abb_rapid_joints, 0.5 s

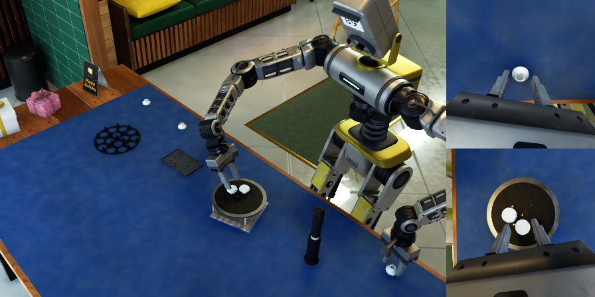R joints 76 24 -88 62 -74 75 -81, 518 -75 119, -18 40 -90, 91 42 1, 44. L joints 52 96 -96 120 -113 51 30, 233 420 30, 0 1 -100, -5 -100 -1, 46. Torso joints 431. Base. Camera 1149 983 1280, -38 -67 -64, -87 50 -1
T_ROB_R: MoveAbsJ [75.7,23.6,-87.6,62.3,-74.0,75.0,-81.0], vmax, fine, tool0;
T_ROB_R: g_MoveTo 44.1;
T_ROB_L: MoveAbsJ [51.7,95.6,-96.4,119.9,-112.7,50.5,29.8], vmax, fine, tool0;
T_ROB_L: g_MoveTo 46.1;
Set_torso [431.1];
Set_base [0.0,0.0,0.0];

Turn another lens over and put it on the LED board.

T_ROB_R: MoveAbsJ [71.9,38.7,-76.0,82.7,-62.1,67.1,-74.1], vmax, fine, tool0;
T_ROB_R: g_MoveTo 54.1;
T_ROB_L: MoveAbsJ [50.3,93.3,-97.5,117.6,-114.3,48.3,31.0], vmax, fine, tool0;
T_ROB_L: g_MoveTo 33.1;
